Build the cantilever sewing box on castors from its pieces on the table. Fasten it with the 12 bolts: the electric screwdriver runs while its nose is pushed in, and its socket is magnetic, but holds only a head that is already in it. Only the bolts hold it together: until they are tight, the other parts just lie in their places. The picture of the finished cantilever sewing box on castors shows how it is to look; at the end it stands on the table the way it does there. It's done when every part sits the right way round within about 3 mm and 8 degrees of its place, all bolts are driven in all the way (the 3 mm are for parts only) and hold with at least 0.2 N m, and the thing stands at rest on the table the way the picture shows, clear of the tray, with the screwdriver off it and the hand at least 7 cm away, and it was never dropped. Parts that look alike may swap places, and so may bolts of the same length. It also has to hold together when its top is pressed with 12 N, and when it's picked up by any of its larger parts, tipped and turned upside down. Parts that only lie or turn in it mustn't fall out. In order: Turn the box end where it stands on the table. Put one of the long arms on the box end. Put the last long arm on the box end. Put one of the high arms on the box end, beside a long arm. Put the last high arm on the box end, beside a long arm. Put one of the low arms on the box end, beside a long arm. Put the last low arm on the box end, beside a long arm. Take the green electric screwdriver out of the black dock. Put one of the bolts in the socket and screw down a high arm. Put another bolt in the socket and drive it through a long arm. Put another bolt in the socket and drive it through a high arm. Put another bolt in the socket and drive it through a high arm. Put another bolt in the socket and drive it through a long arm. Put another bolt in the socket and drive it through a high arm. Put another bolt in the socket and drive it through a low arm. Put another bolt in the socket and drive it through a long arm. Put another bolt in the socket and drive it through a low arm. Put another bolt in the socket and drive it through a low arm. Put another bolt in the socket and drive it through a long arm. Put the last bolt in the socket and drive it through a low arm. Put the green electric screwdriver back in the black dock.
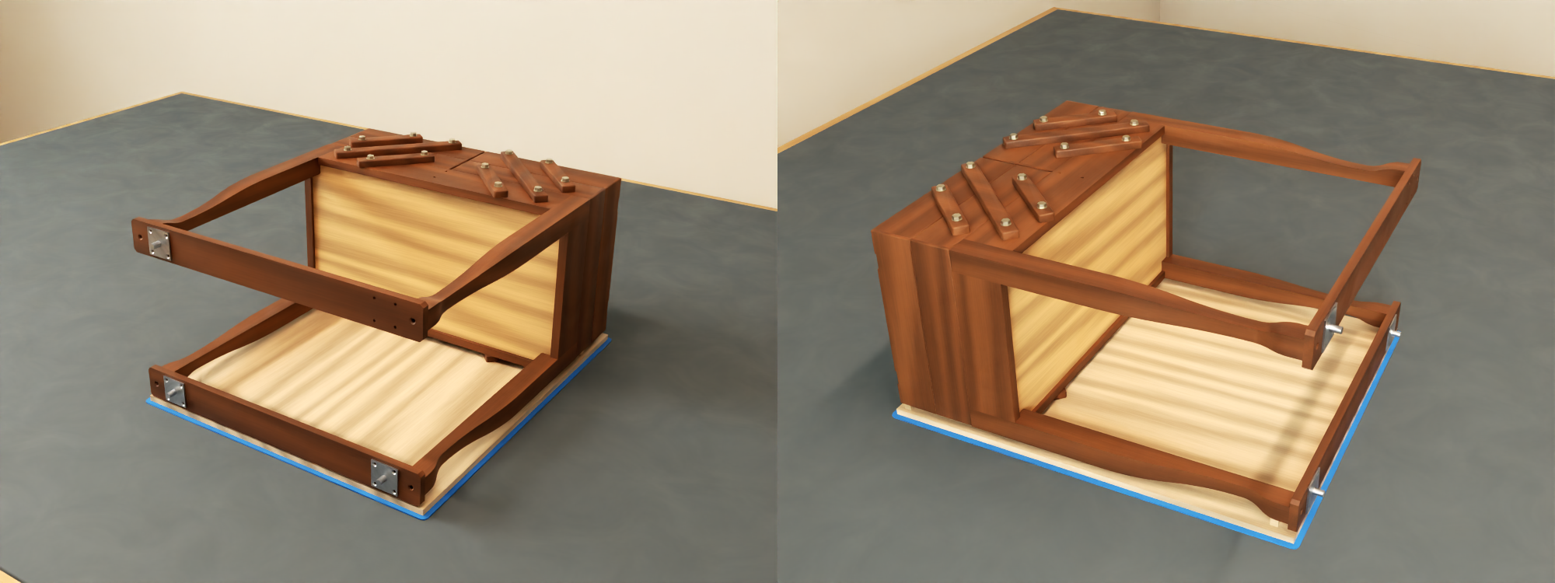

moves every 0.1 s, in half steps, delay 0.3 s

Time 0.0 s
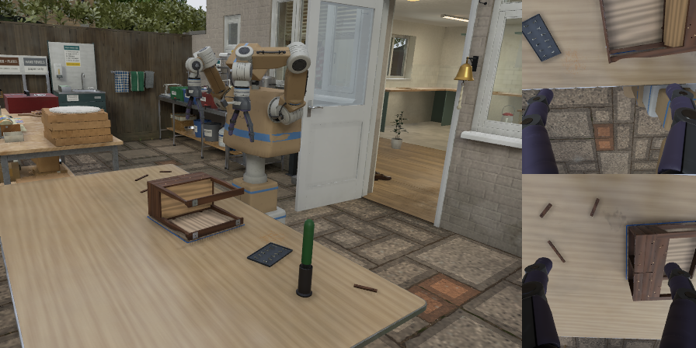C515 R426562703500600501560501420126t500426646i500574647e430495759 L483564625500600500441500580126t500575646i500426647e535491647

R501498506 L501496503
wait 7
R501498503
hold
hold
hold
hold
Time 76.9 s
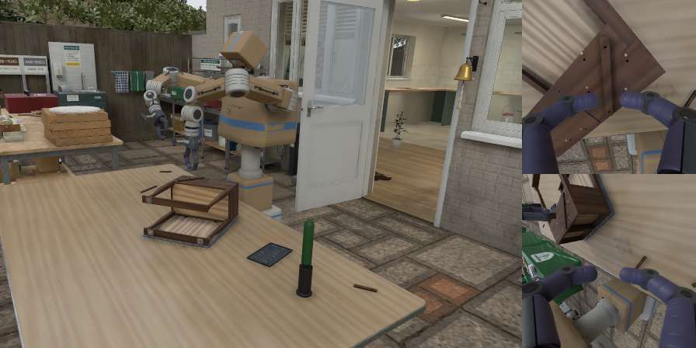C515 R387588724542570443458571557022t500480630i500519631e376521818 L430608651497600498449500586023t500520630i500480631e479516635

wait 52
R500504500502498504500 L506494499502500501500
R494516501504496508500 L507490500505500503500
R486532500509492516500t500501500 L509486501510500507500
R476550500513488523500 L510482500515500510500
R468560500516486526500 L514478500520500513500
R467566502518484527500e489508437 L517476500523500516500
R468566500519484530500 L517474500523500516500
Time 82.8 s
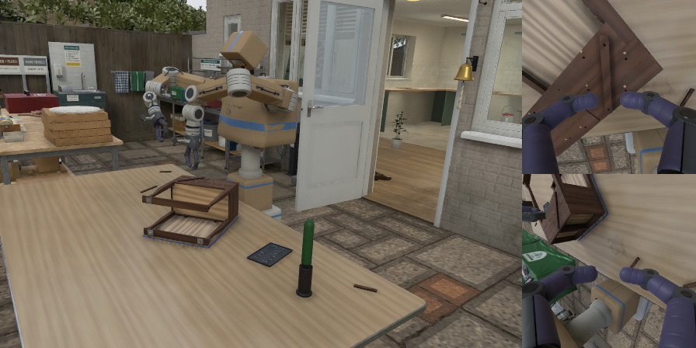C515 R384594725539576448451565558022t500480630i500519631e375520812 L431606652494600503449495586023t500520630i500480631e484516631

R468568500519484530500 L517474500523500516500
R466570501521482529500e497520426 L519474501525502517500
R467570502522482527500 L519474504525502517500
R470566501522482525500 L518474502523500516500
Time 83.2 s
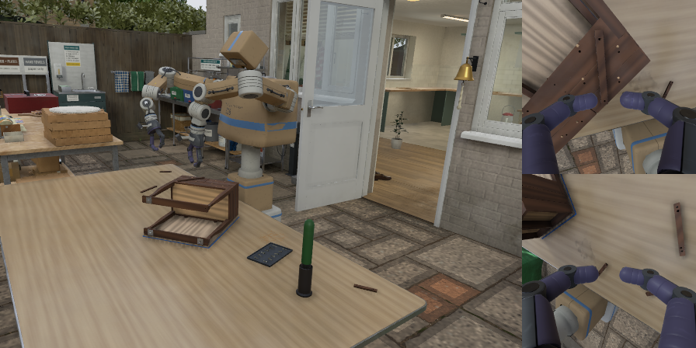C515 R376608725529588462433547558021t500481630i500519631e373521799 L433601652484597518451476584023t500520630i500480631e497517622

R468566500522480525500 L516474501524500514500
R471564500522480525500e515536418 L516474501526500515500
R474558499523480523500 L515474503525500517500
R480558501521484519500 L515476503523502516500
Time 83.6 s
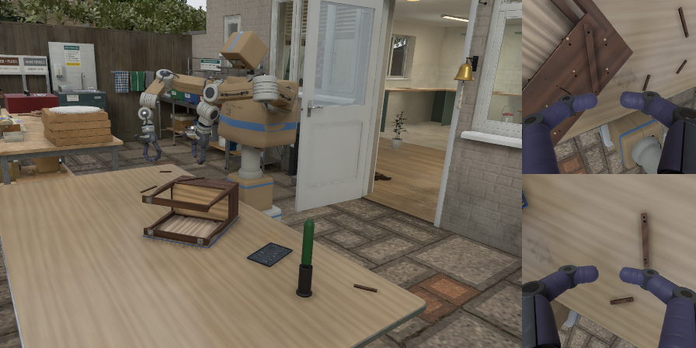C515 R369624726516596479419525554021t500481630i500519631e374526784 L436596652473590534455457578023t500520630i500480631e510521617

R486566503518486517500 L515480503522502515500
R493570503511492512500 L512480503518500512500
R499566502 L509484504513500509500
R501554503 L507488504511500505500
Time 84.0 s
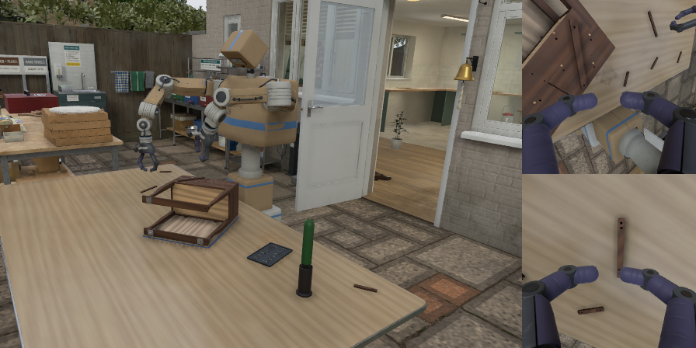C515 R363637726504600496411505544021t500481630i500519631e378535769 L439591653463579548461440570023t500520630i500480631e521525614

R501538503 L504490505509500504500
R502520501 L502492504505500503500
hold
hold
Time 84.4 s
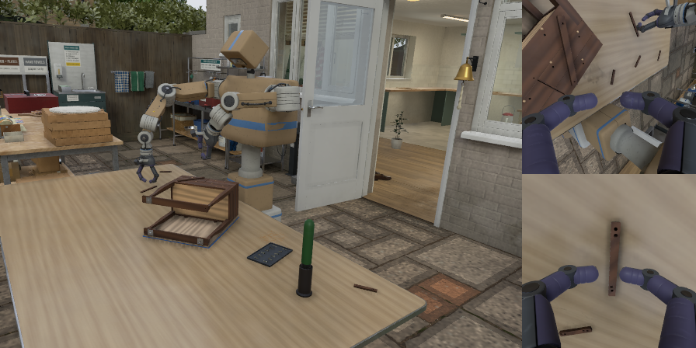C515 R362650726501600500409501542021t500481630i500519631e381544764 L440589653459572556465431564023t500520630i500480631e526527613

L501498503
hold
hold
hold
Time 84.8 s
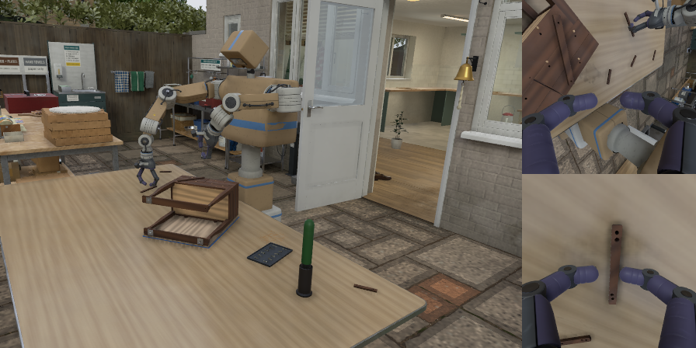C515 R363652726500600499409500542021t500481630i500519631e381545764 L440588653458571557466430563023t500520630i500480631e527528613

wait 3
R501498506
R503506514500498500500
R504514522
R505518528
R505516528
R503514524
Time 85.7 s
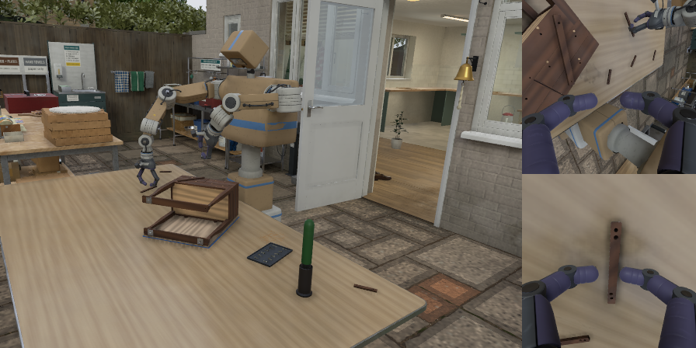C515 R363654728500600500409500542021t500481630i500519631e381545766 L440588653458571557466430563023t500520630i500480631e526528613

R504512519
R502508511
R502506504
R502504501
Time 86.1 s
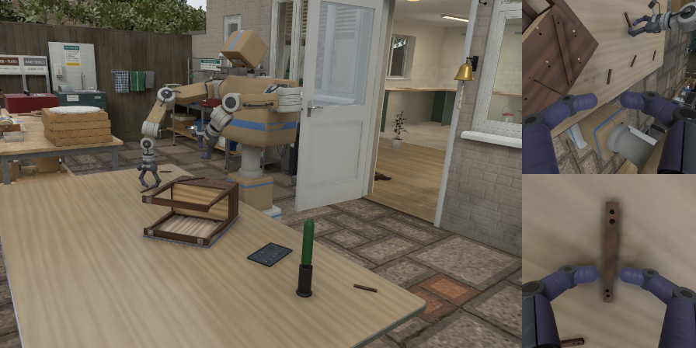C515 R363658732500600499409500542021t500481630i500519631e379547769 L440588653458571557466430563023t500520630i500480631e526528613

R502502504
hold
hold
R501498503
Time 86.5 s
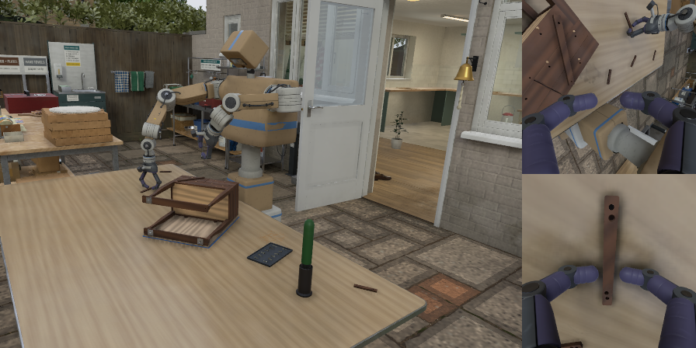C515 R363659732500600499409500542021t500481630i500519630e380548769 L440588653458571557466430563023t500520630i500480631e526528613

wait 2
Rt500503500i500497500
Rt500501500i500498500
Rt500503499i500495498
Rt500504498i500493497
hold
Rt500503499i500495498
Rt500503500
Rt500501501i500499501
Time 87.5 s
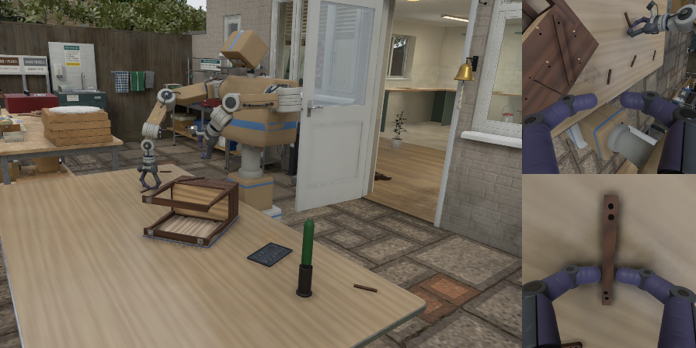C515 R363659732500600499409500542011t500485628i500513628e380548769 L440588653458571557466430563023t500520630i500480631e526528613

Rt500502500
Ri500498500
R501500503i500497500
Rt500502499
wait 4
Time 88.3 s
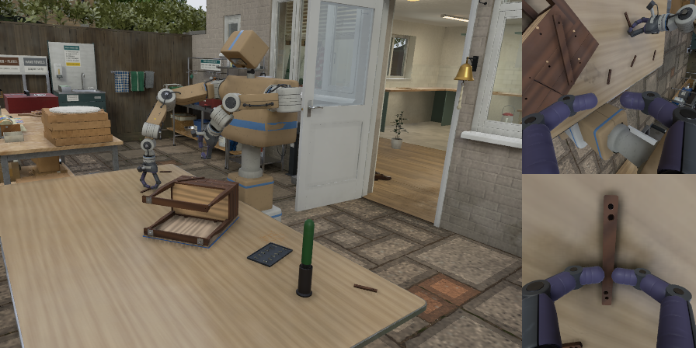C515 R363659732500600499409500542007t500487629i500510629e380548769 L440588653458571557466430563023t500520630i500480631e526528613

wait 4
L499498504501496498500
R501498503 L497500508504492493500
R501496503 L491502513508486488500
R501496503t500503500i500497499 L486506517512480482500i500501500
R502494504 L485508519516474480500
R502494504t500503499i500496498 L485508519516472480500
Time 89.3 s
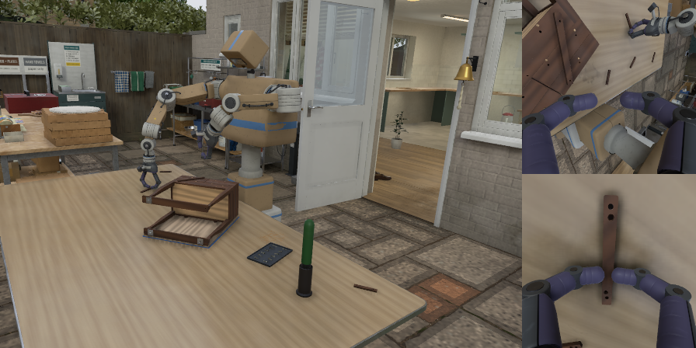C515 R363659732500600499409500542007t500487629i500510629e380548769 L439589654458571557460430558023t500520630i500480631e525528613

R502492504t500504498i500494497 L485508519515472478500
R501490503 L485508519515472478500t500499500
R501486503 L485508519516472477500
R501482503t500505498 L486506517517472478500
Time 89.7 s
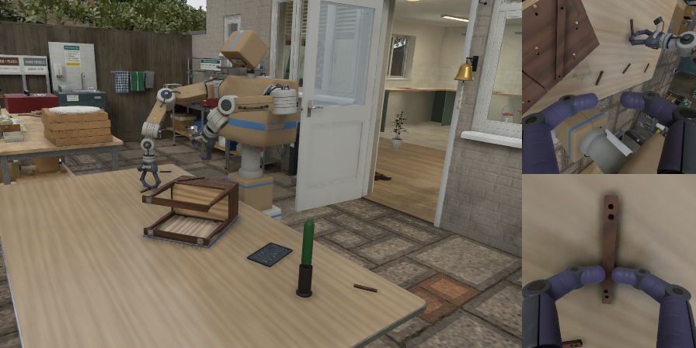C515 R363658733500600499409500542006t500488630i500510629e379547769 L436591657458571557439432541022t500520630i500481631e521530613

R499478502498500499500 L486506517516474480500
R499476502i500493497 L486508517516474480500
R501474503498502496500 L485508519515472478500
R502474501496504495500t500504497 L485508519516472477500
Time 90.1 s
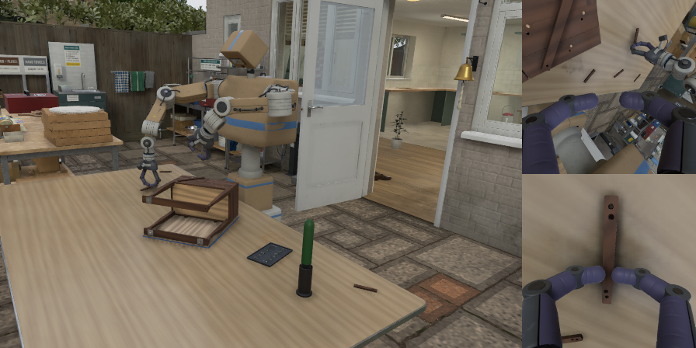C515 R363655733500600499409501542006t500488630i500511630e378545770 L433593660458571557423439519021t500519630i500481631e517532614

R506476499495506494500i500493496 L485508519515472478500
R513480495492506494500 L484508520516472480500
R518482491490506493500 L484508520516472480500
R522482489491508492500 L484508520516474480500
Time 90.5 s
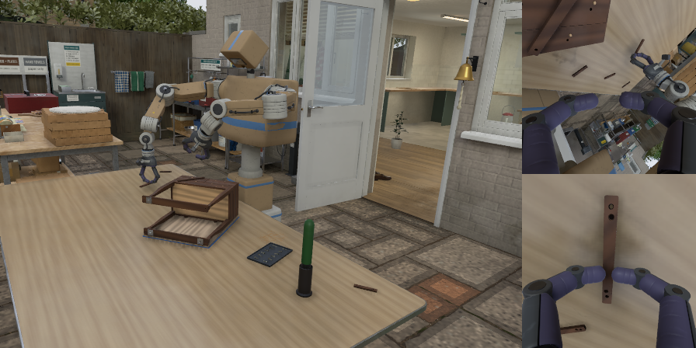C515 R363650732503600496410505544006t500488630i500510630e377541773 L429595664459571557412452496021t500519630i500481631e513535614

R525480485491508492500 L485508519516472477500
R526480484491508492500 L483506518515472478500
R525482485491508492500 L485506519515474478500
R523482484491508492500 L485506519516474480500
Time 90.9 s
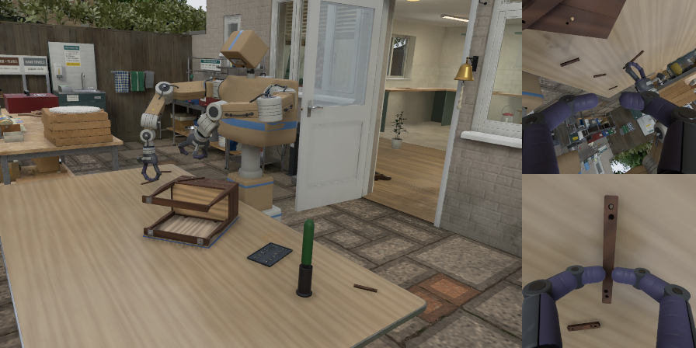C515 R367647729508599490413512548006t500488630i500510630e375540777 L425598668458571557409468474021t500519630i500481631e509537615

R523482484491508492500 L486508517516472480500
R524482482490506490500 L487510520517472478500
R523482484491506489500 L486508517515472478500
R523482484492508490500 L485508519515472478500
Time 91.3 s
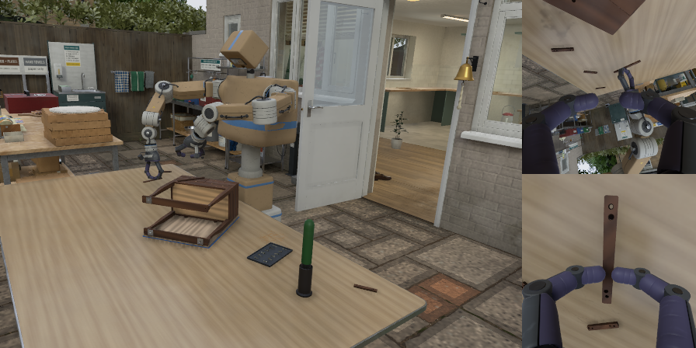C515 R372643725513598483417520552006t500488630i500510630e374539780 L422600671458571557413486453021t500519630i500481631e504540617

R525482485491508492500 L485508519515472478500e477508509
R526482484491508492500 L485508519517472478500
R525482485492508490500 L486506517516474480500
R524482482491506489500 L486506517516474480500
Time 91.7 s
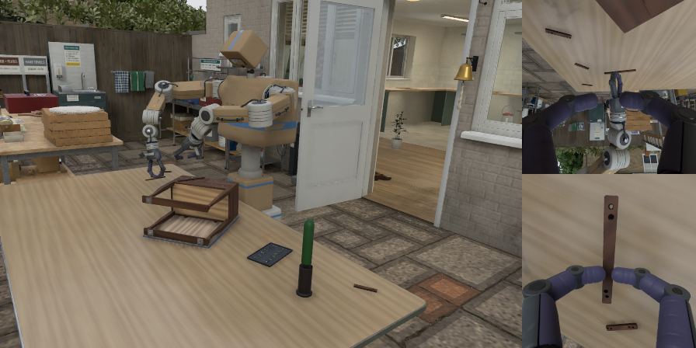C515 R377640722518595476421529555006t500488630i500510630e374539783 L418602675458571557423506436021t500519630i500481631e500543619

R525484485491506489500 L486508517515472478500
R522484486492508490500 L485508519515472478500
R523482484491508492500 L485508519516474480500
R526482484492506490500 L487508520517472478500
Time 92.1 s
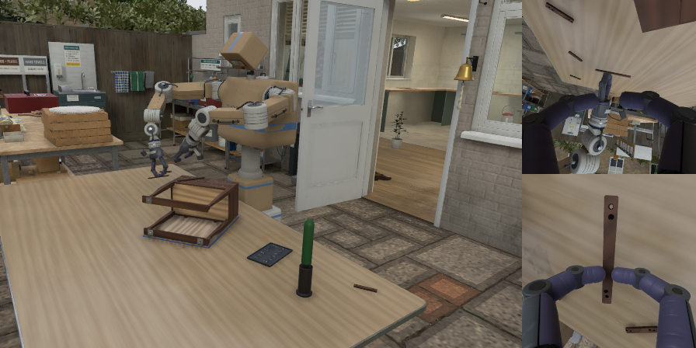C515 R382637718524592469427538556006t500488630i500510630e373540785 L415604678458571557440525424021t500519630i500481631e496545621

R526482484492506490500 L488510518517472478500
R526482484492508490500 L486512517515472478500
R526482484491508489500 L487512515515472478500
R523482484491506489500 L490510515516474480500
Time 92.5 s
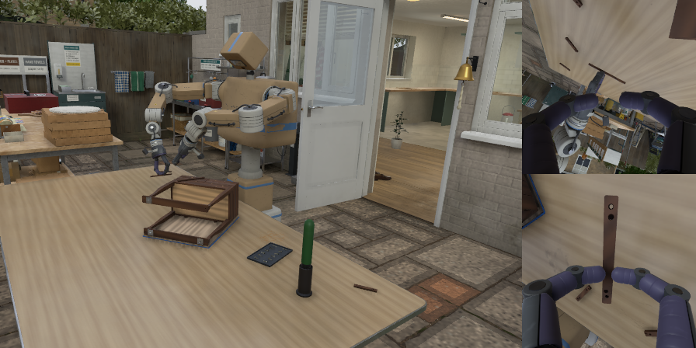C515 R386634714528589463432545558006t500488630i500510630e373541787 L411606682458571557461543419021t500519630i500481631e492549623

R523482484492506490500 L492506512516474480500
R523482484492506490500 L494504508516472480500
R524482482493506488500 L495502504515472478500
R527480482493506488500 L495500504516472477500
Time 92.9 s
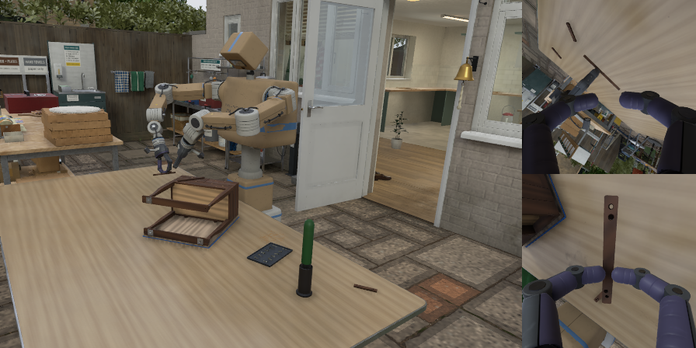C515 R391630710533584457439554558006t500488630i500510630e372542790 L408609685458571557485557419021t500519630i500481631e489552626

R526482484492506490500 L494498505517474478500
R525482485492506490500 L497498505516474480500
R524482482493506488500 L495496504515472478500
R525482481492506487500 L497498505515472478500
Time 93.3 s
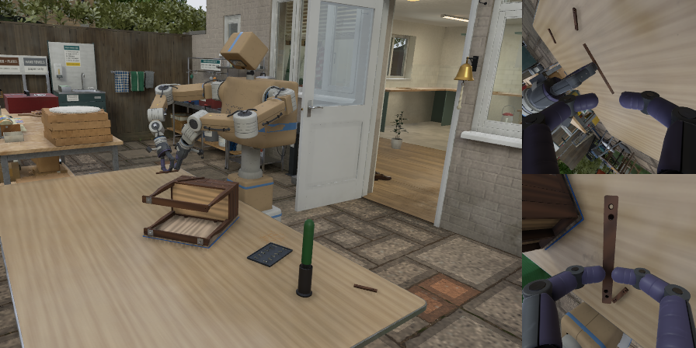C515 R396627706537579451446561558006t500488630i500510630e373544791 L407610685459571557510566426021t500519630i500481631e488554627

R523484484492506490500 L492506512515474481500
R521486487494506491500 L485520522514478483500
R517486490496504492500 L479528527508486488500
R514490493497502493500 L480532530503494495500e473510530
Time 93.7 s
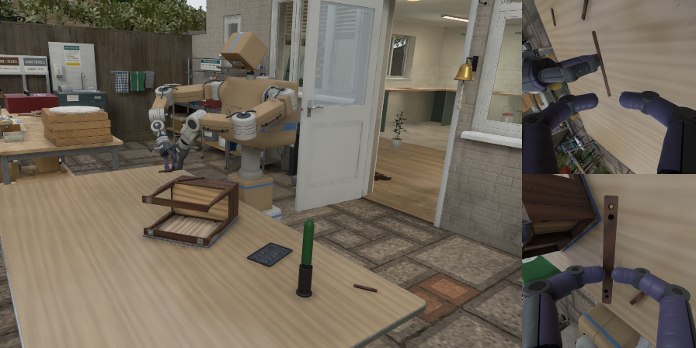C515 R401624703541573446454568557006t500488630i500510630e373546792 L405610687458571557534571438021t500519630i500481631e486556629

R509494497498502496500 L487522520
L496508509
hold
R503496499
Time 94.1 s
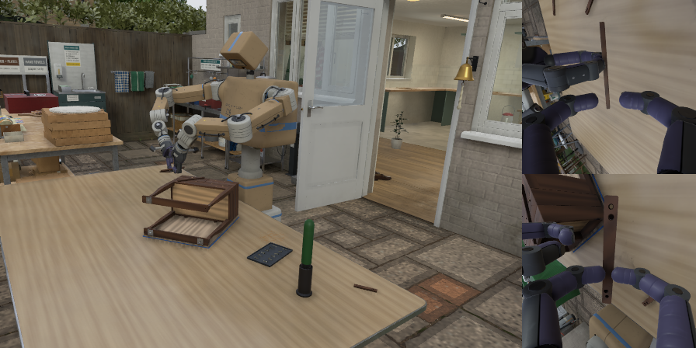C515 R403622701543570443458571556006t500488630i500510630e373547792 L401616692458570557542571443021t500519630i500481631e482559634

hold
hold
hold
hold
hold
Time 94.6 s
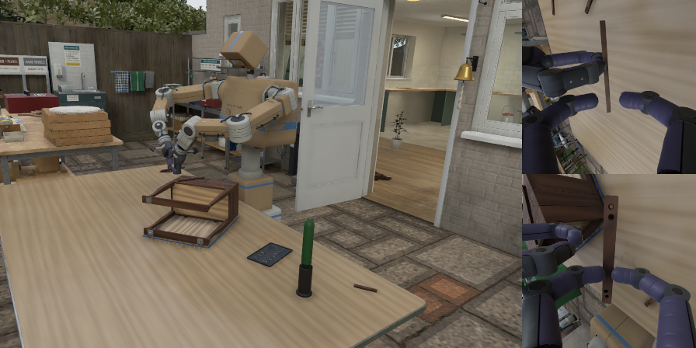C515 R403622701543570443459571556006t500488630i500510630e373547792 L401617692458571557542571443021t500519630i500481631e482559634

L501500503
L495506511
L489514519i500501500
L485522526t500497499i500505498
L483524525t500495498i500508497
L489518519t500494497i500509496
L494512513t500501501i500498502
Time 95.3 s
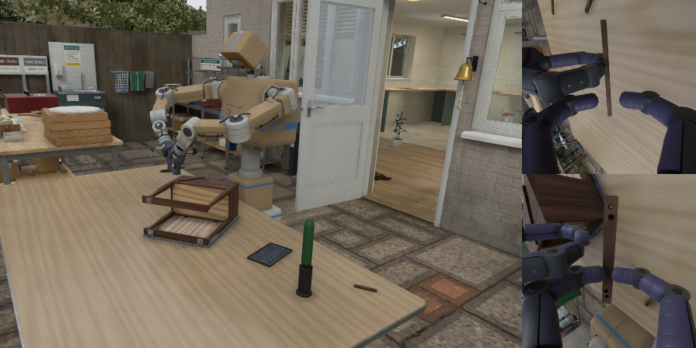C515 R403622701543570443459571556006t500488630i500510630e373547792 L399619694458571557542571443021t500519630i500482630e479561638

Li500495503
hold
L504498501t500498501i500501501
Lt500498499i500503499
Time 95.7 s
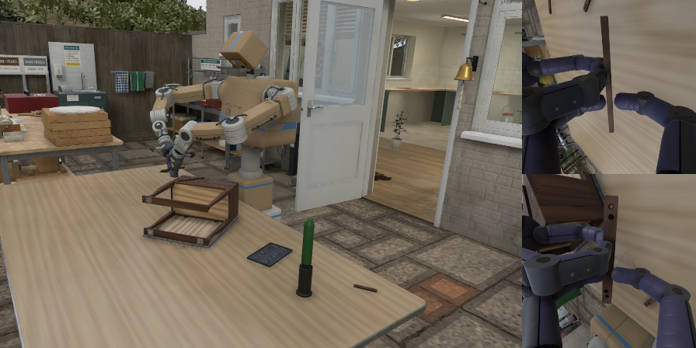C515 R403622701543570443459571556006t500488630i500510630e373547792 L396623698458571557542571443011t500515629i500487629e477562641

Lt500495498i500507497
Lt500493496i500511494
Lt500494497
Li500506498
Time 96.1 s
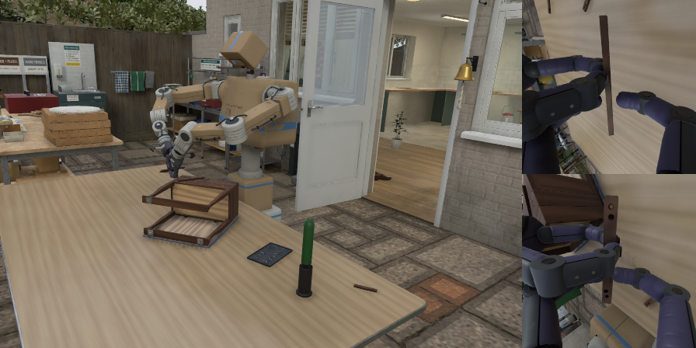C515 R403622701543570443459571556006t500488630i500510630e373547792 L396623698458571557542571443012t500515630i500486630e477562641

Lt500496499i500506498
Lt500495498i500507497
Lt500494498i500508496
Li500509496
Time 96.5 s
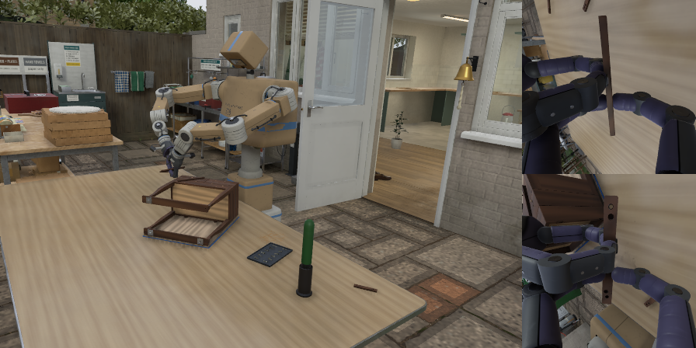C515 R403622701543570443459571556006t500488630i500510630e373547792 L396623698458571557542571443002t500510628i500492628e477562641

hold
hold
Lt500494497i500510495
Rt500504498
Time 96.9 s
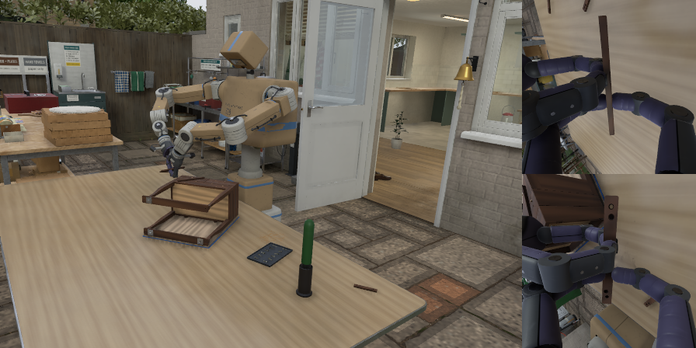C515 R403622701543570443459571556006t500488630i500510630e373547792 L396623698458571557542571443001t500509628i500492629e477562641

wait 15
Rt500503498i500494496
Rt500501500i500498499
Rt500499500i500501500
Rt500497500i500503500
Rt500494500i500505500
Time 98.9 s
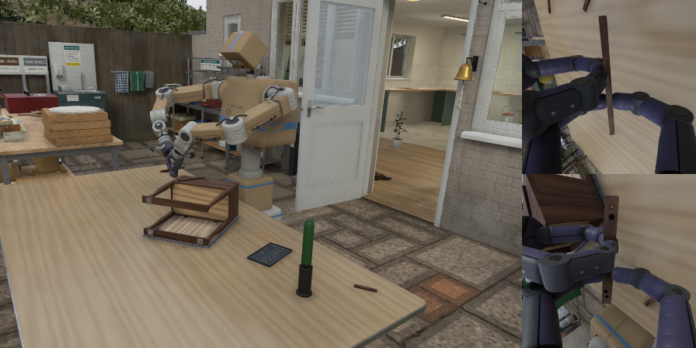C515 R403622701543570443459571556006t500488630i500510630e373547792 L396623698458571557542571443000t500509629i500492629e477562641

Rt500494500i500506500
hold
Rt500499500
hold
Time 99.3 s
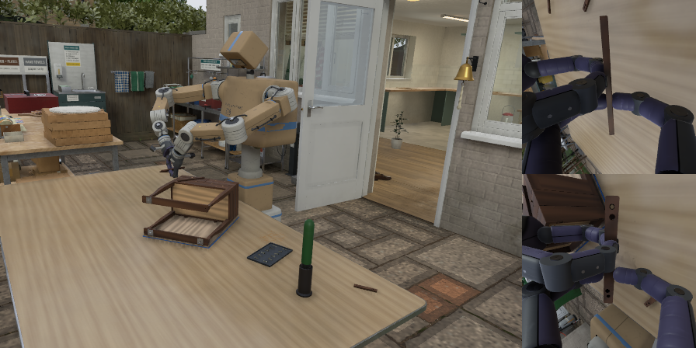C515 R403622701543570443459571556014t500484630i500514630e373547792 L396623698458571557542571443000t500509629i500492629e477562641

hold
Ri500501501
R502496501
R501494503 L504498498
R499492504 L512504489
R498490506 L522506479497502501500
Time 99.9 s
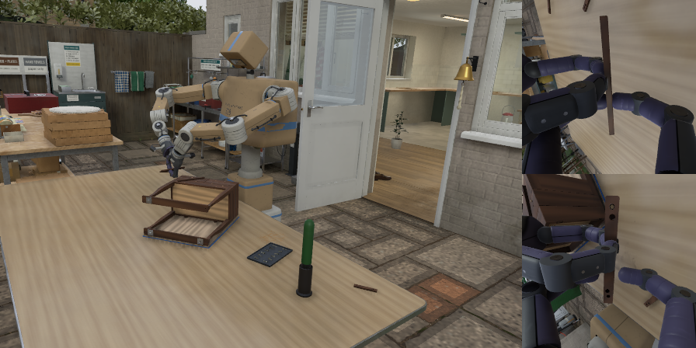C515 R403622701543570443459571556019t500482630i500517631e373547792 L396623698458571557542571443000t500509629i500492629e477562641

R497488508 L532476474491508503500
R496488509t500499500 L541436472485516504500
R495486511 L544410472481520506500
R497484512 L543406469481522506500
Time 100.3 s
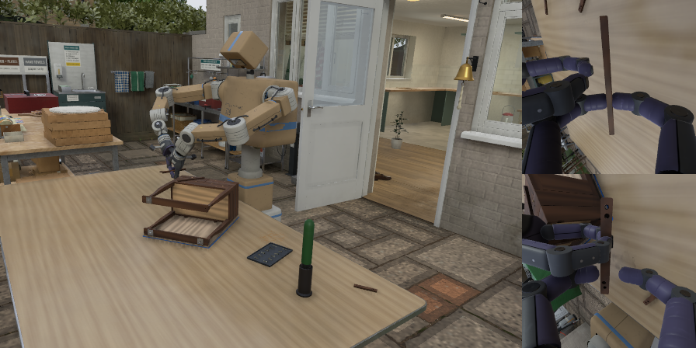C515 R402621702543570443459571556020t500482630i500518631e373546793 L399625695459571556541570442000t500509629i500492629e479563639

R494482513 L541404468481522506500
R491480513i500501500 L542406466481522506500
R490478515 L546406464479524505500
R492478516 L551412460479524505500e523420477
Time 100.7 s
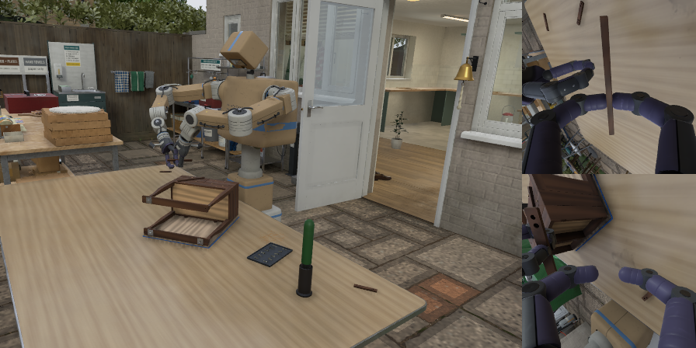C515 R401618704543570443459571556020t500481630i500518631e372544796 L408605688462577552527562427000t500509629i500492629e484549629

R490476518 L563430451479524505500
R493476517 L575452442479526505500i500510494
R492478516 L583472435481528504500t500494497e562460469
R492476516 L585486435481526504500e568460471
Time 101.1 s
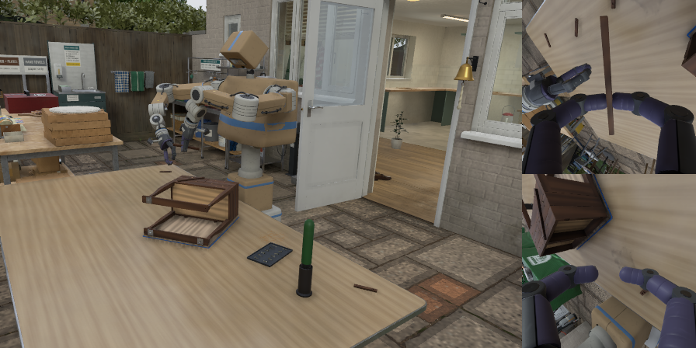C515 R398613707543570443459571556021t500481630i500519631e372541800 L418588679466582545512552415000t500509629i500492629e490535623

R492474516e500486514 L585496435482524502500
R493474514 L588498434482526502500e577468480
R493478517 L589502433483526500500
R491470513 L584492434482526502500e574466490
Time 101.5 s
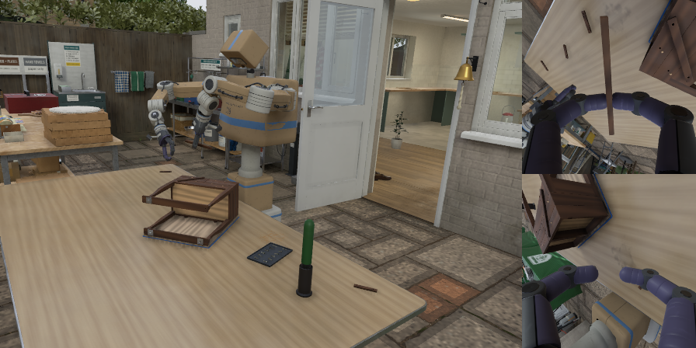C515 R396609711542570442458572556021t500481630i500519631e372537804 L435585666470587539494539408000t500509629i500492629e505528617

R494476515 L583498435483526500500e570472497
R493476514 L581496434483526500500e569466501
R494476515 L581496434484526499500e566466506
R494472515 L578494435484526499500e561466510
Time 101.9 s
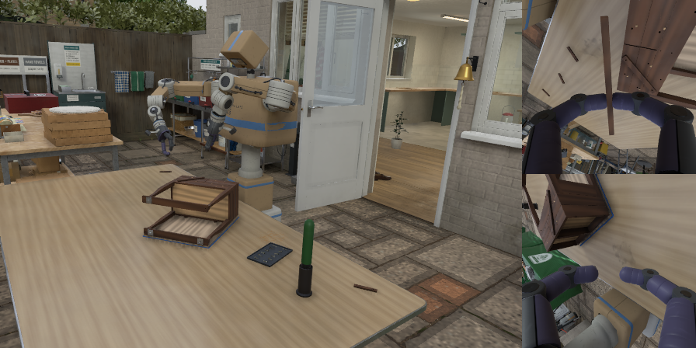C515 R394604714543570443459571556021t500481630i500519631e372536807 L453586652476591533477527407000t500509629i500492629e522522614

R495476518 L581498434484526499500e561474513
R494472515 L582500437483526500500e557484512
R494474515 L574522444482528498500
R494476515 L564550449482530498500e528514502
